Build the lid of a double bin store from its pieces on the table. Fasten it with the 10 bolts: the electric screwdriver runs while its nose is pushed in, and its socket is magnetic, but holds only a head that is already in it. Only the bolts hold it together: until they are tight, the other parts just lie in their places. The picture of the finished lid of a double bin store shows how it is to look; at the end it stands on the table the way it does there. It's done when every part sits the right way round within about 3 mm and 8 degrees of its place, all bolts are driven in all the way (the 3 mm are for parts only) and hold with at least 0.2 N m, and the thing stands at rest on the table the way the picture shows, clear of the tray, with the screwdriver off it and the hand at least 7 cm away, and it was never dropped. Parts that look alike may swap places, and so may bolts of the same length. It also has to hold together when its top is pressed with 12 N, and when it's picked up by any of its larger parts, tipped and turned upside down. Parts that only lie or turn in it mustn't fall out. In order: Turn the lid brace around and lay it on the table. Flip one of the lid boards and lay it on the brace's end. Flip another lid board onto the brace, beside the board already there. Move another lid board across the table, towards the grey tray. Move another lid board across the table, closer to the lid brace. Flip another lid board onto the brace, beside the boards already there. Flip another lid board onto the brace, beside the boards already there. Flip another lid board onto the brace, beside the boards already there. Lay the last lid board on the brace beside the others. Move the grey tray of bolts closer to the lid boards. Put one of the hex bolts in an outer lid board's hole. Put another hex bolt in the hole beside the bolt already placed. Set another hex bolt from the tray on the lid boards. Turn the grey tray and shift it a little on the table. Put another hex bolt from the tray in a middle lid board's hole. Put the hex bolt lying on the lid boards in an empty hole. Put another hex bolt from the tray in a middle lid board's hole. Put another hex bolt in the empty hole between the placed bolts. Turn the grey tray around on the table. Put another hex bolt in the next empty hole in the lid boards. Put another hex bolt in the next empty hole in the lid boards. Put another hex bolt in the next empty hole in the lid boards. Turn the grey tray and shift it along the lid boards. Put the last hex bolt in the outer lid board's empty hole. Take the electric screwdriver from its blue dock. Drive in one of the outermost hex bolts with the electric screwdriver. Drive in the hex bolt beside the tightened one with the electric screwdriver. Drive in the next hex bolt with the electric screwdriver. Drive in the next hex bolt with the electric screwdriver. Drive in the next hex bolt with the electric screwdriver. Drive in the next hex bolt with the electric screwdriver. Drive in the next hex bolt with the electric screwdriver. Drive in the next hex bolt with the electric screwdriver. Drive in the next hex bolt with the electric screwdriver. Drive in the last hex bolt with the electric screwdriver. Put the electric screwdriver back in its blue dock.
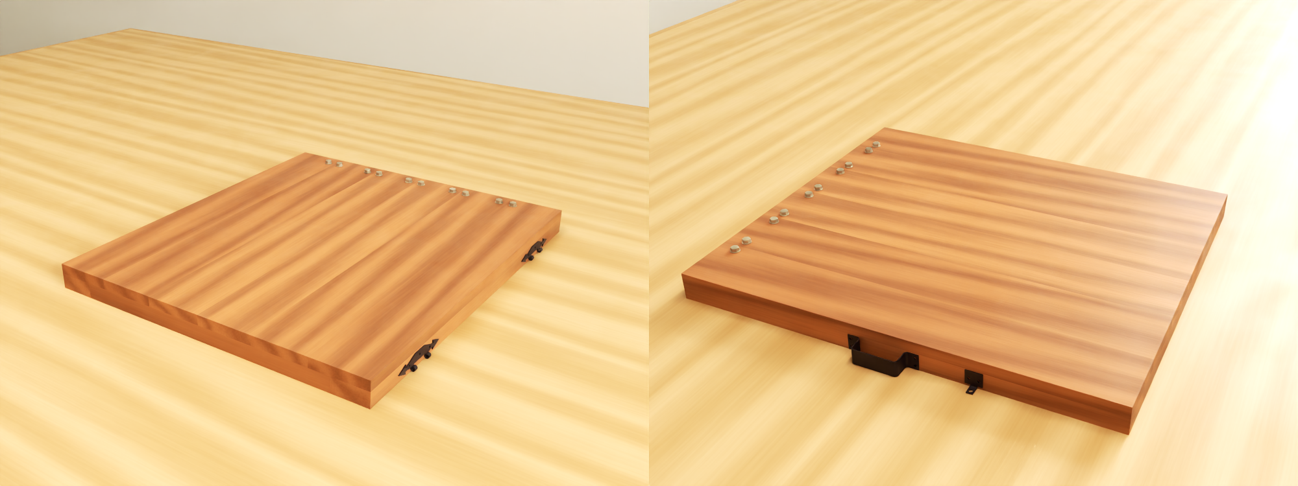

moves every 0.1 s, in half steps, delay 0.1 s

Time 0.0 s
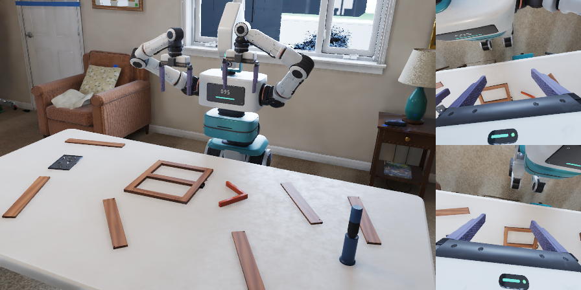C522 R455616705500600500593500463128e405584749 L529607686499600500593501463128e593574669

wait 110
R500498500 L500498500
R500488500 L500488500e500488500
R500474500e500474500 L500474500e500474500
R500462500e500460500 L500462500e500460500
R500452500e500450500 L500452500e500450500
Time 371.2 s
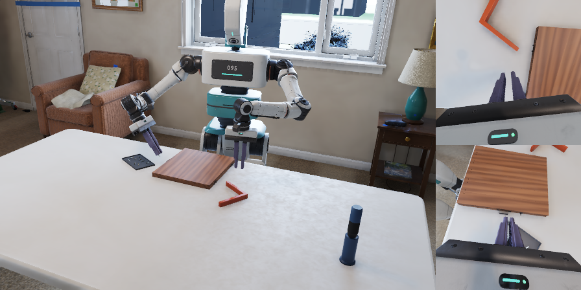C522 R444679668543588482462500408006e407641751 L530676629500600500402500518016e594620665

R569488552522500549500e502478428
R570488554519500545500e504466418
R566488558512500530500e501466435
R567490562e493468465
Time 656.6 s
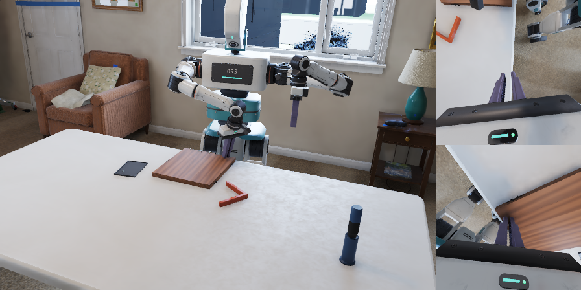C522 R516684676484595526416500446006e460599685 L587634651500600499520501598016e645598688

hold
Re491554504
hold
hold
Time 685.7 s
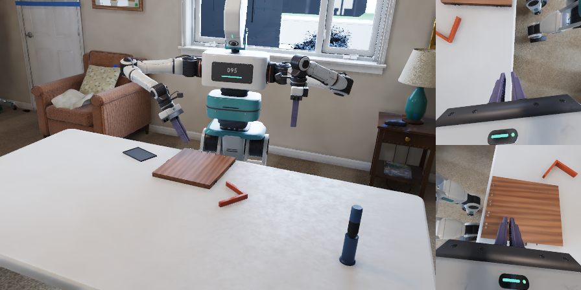C522 R476668675547586479461499408006e392596741 L587634650500600499520501598016e645597688

R598518499510502520500
R592518500508500521500e572482368
R586518502508500521500 Le500504498
R584518502510502520500e595490390
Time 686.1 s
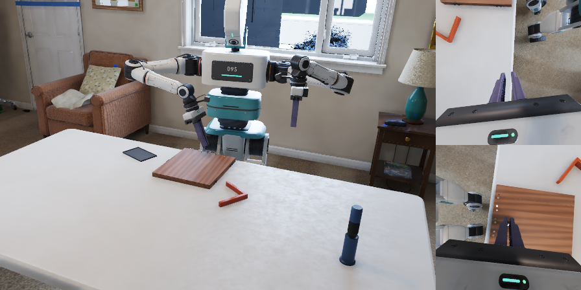C522 R497672675532594486461499408006e408593712 L587634650500600499520501598016e645597688

R583520498510502518500 Le497508496
R581516498508500519500e610490417
R578518501507500517500 Le500504498
R557518501504500511500
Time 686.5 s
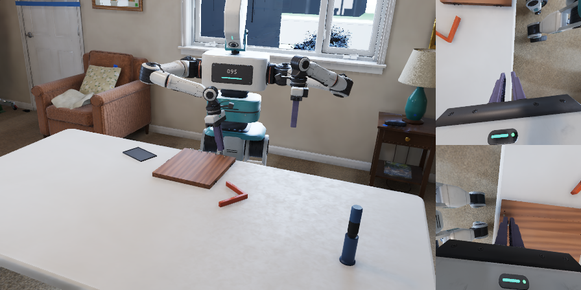C522 R513676675519598492460500408006e426592697 L587635650500600500520500598016e645599688

R531524502501500506500
R511524502
R502516502
hold
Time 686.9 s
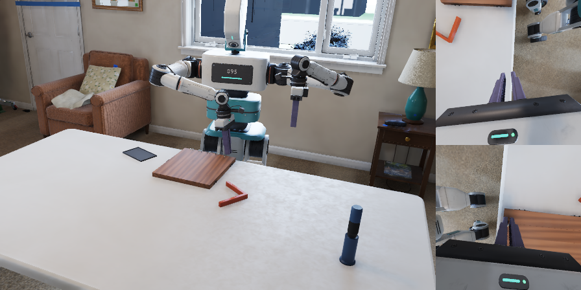C522 R519681676514599493460499408006e438594690 L587634650500600499520501598016e645597688

hold
R500500500
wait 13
R500502500
R500506500
R498508500
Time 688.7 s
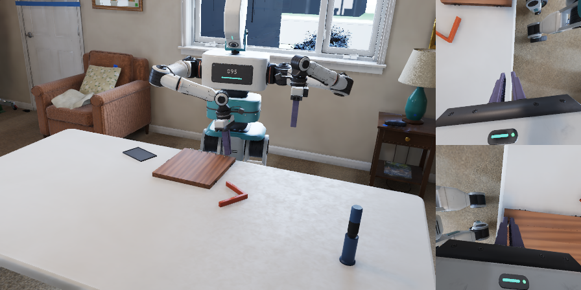C522 R519681676514599493460499408006e438594690 L587634650500600499520501598016e645597688

R498508500
R498506502
R498510502502500502500
R496510503
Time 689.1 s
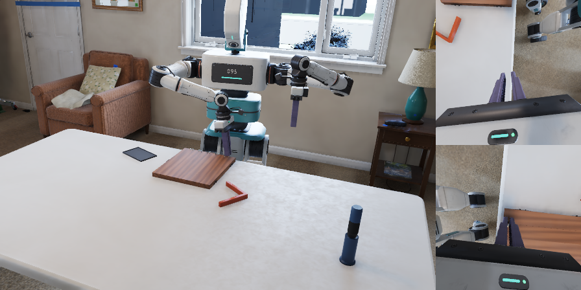C522 R519682676515599493460499408006e438594691 L587634650500600499520501598016e645597688

R494508503
R494506503
R493506503
R496504503501500504500
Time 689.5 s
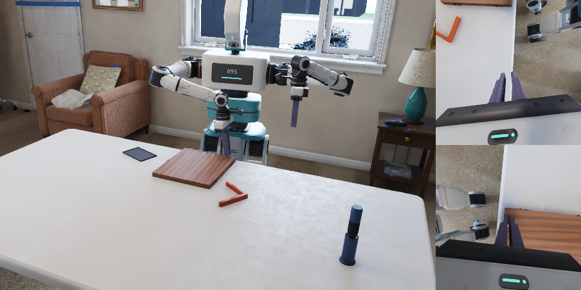C522 R519682676514599494460500408006e437595691 L587634650500600499520501598016e645597688

R496506503504500509500
R496508501507500517500
R498510500511500524500
R498510500512500528500
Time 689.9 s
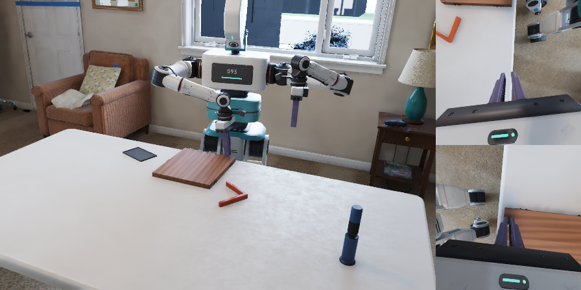C522 R519683676509600496460500408006e441594689 L587634650500600499520501598016e645597688

R498510500512500528500
R498508500511500526500
R500506500511500526500
R500504500509498525500
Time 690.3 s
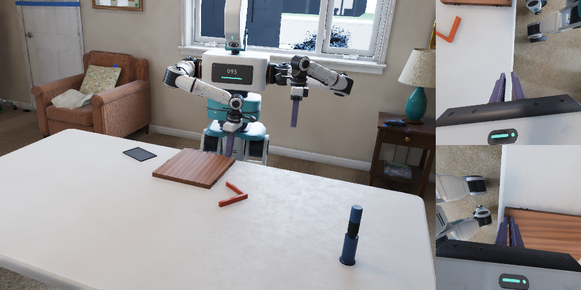C522 R519683676488599506460500408006e457594685 L587634650500600499520501598016e645597688

R500502500508498521500
R500500500505500515500
R500502500503500507500
R500504500500500502500
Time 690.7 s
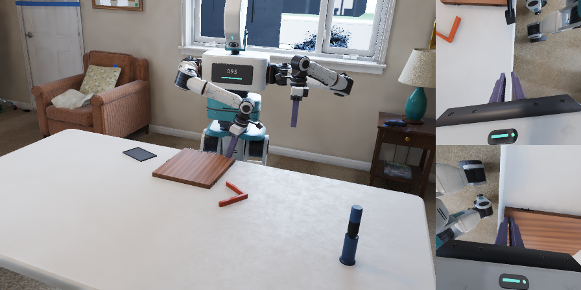C522 R520684676472595512460500408006e470595685 L587634650500600499520501598016e645597688

R500506500
hold
hold
hold
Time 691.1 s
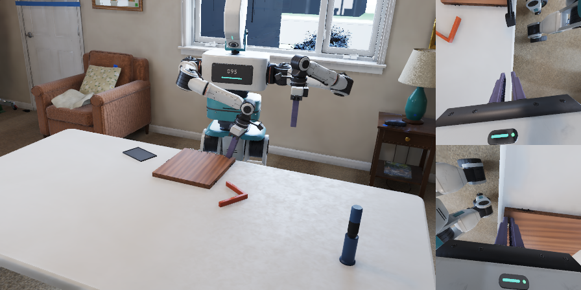C522 R520684676471595512460500408006e470596685 L587634650500600499520501598016e645597688

hold
Re488540500
Le500500500
hold
hold
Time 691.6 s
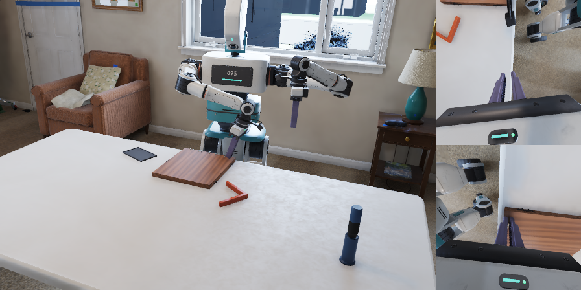C522 R520684676472595512460500408006e468600685 L587635650500600500520500598016e645598688

hold
hold
hold
hold
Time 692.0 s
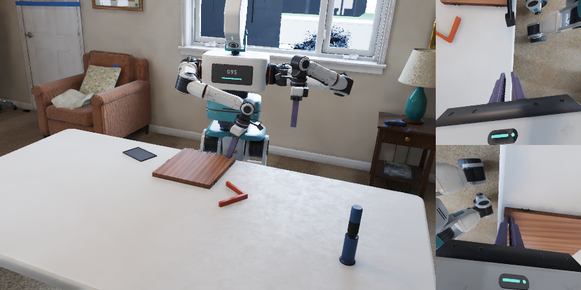C522 R520684676471595512460500408006e469600685 L587634650500600499520501598016e645597688

hold
hold
hold
hold
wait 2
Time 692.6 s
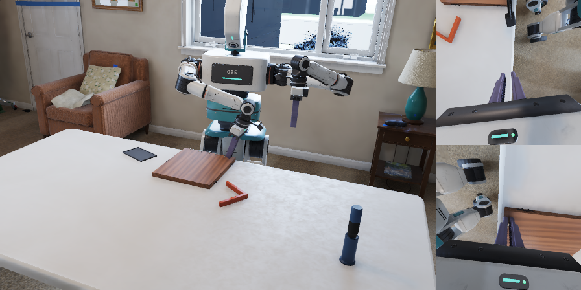C522 R520684676471595512460500408006e469600685 L587634650500600499520501598016e645597688

hold
hold
hold
hold
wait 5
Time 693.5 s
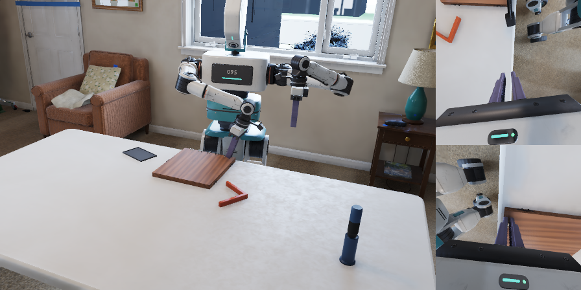C522 R520684676471595512460500408006e469600685 L587634650500600499520501598016e645597688

hold
hold
hold
hold
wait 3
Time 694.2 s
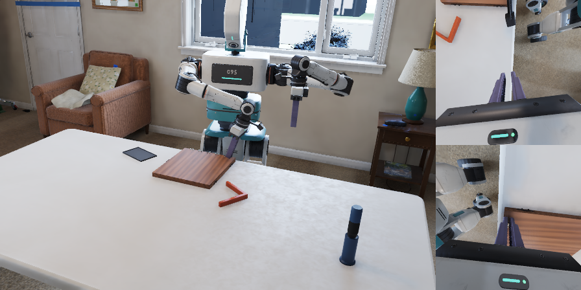C522 R520684676471595512460500408006e469600685 L587634650500600499520501598016e645597688

hold
hold
hold
hold
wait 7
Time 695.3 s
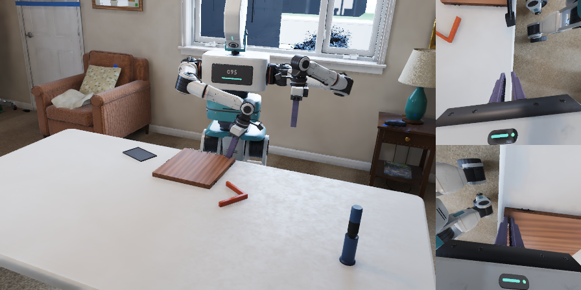C522 R520684676471595512460500408006e469600685 L587634650500600499520501598016e645597688

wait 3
R500502502500500500515
R500502502500500500505
hold
R500502502
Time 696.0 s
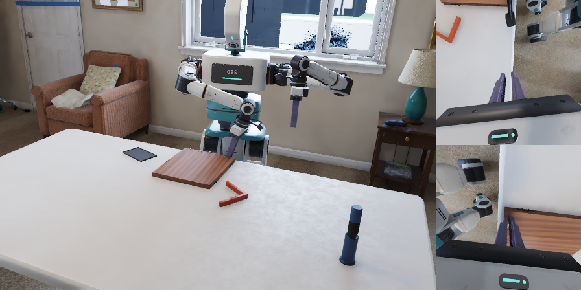C522 R520684675471595512460499408016e469600685 L587634650500600499520501598016e645597688

hold
hold
hold
hold
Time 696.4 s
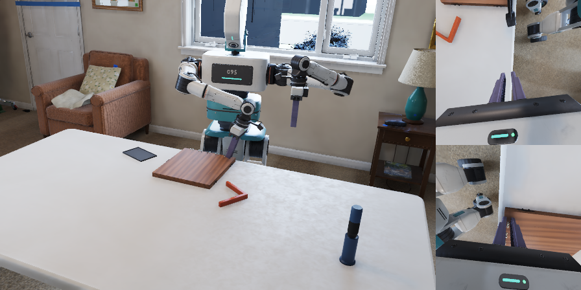C522 R520684676472595512460500408011e469600685 L587634650500600499520501598016e645597688

R498500498
R498494498
R496482499
R492466502
R478458502
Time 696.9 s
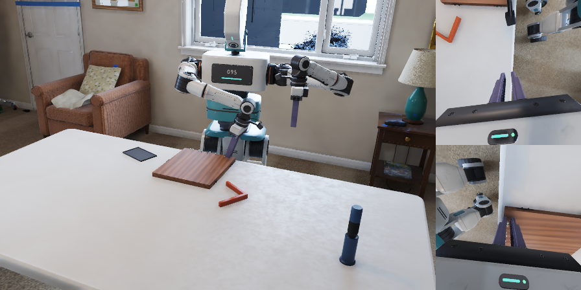C522 R519681676471595512460500408011e467597685 L587634650500600499520501598016e645597688

R454462503
R436466506
R422468509
R414470511
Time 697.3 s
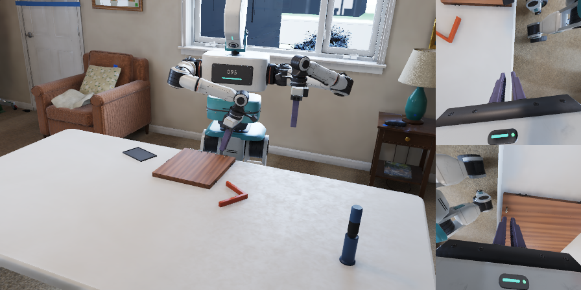C522 R510674677472595512460499408011e458593685 L587634650500600499520501598016e645597688

R414468511
R416466508502500502500
R416468508
R424474509
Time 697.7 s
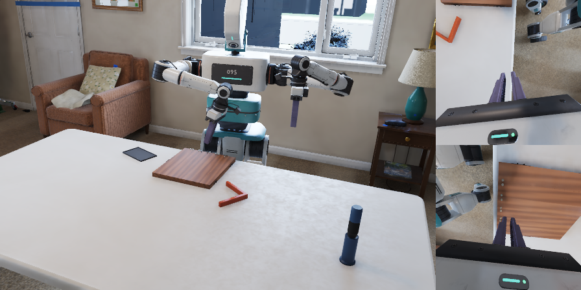C522 R491667679472595512460499408011e439587691 L587634650499600499520501598016e645597688

R446482506
R470488504
R488494500
hold
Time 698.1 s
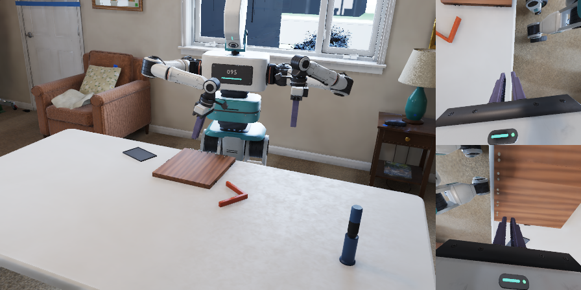C522 R479662680472595512460500408011e428585697 L587634650500600499520501598016e645597688

hold
hold
hold
B500500502
R504500497500498500500 L505500503500498500500 B500500508
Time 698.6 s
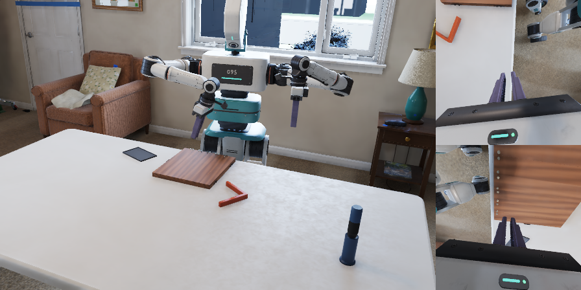C522 R478662680471595512460500408011e428585696 L587634650500600499520501598016e645597688

R511500494500496500500 L514500508500496500500 B500500516
R517500491500496500500 L523500512500494500500 B500500523
R519500491500494500500 L525500514500494500500 B500500530
R519500491500494500500 L522500515500494500500 B500500537
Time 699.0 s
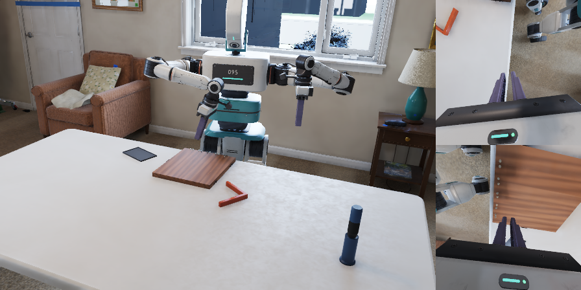C522 R486662676470595510468500405011e436585688 L597634656500600499511501599016e652597700

R519500492500494500500 L522500515500494500500 B500500544
R519500492500494500500 L522500516500494500500 B500500550
R518500495498494500500 L519500515500494500500 B500500555
R516500496498494500500 L516500516500494500500 B500500560
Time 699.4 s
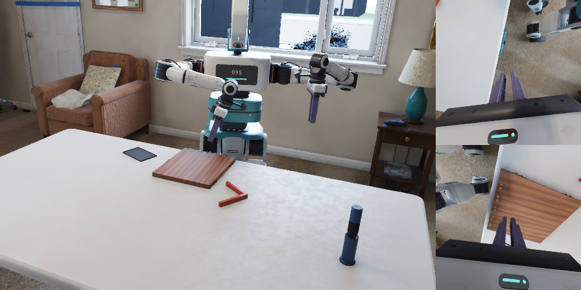C522 R500662670469595505484500401011e448585677 L613634668500600499495501600016e660597719

R516500494 L516500516502496500500 B500500565
R516500497500496500500 L513500515502496500500 B500500570
R514500498500494500500 L512500514500496500500 B500500573
R512500500 L510500514500496500500 B500500576
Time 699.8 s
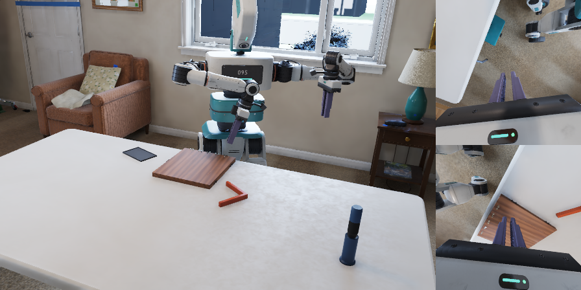C522 R526662666469595496511500401011e477585660 L635634694500600499469500595016e668597760

R510500500500498498500 L507500512500496500500 B500500578
R508500500501498498500 L505500510 B500500580
R506500500500498500500 L503500510500498500500 B500500582
R505500502 L501500507 B500500582
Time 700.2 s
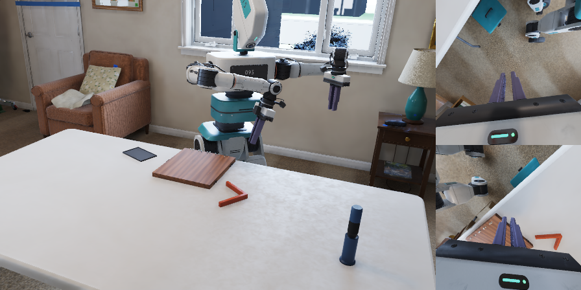C522 R551662669471595489537500407011e505585651 L649634725500600499445501583016e663597797

R504500502500498500500 B500500581
R500500500 B500500580
R497500498 L500500497 B500500579
R497500497498502499500 L499500494 B500500577
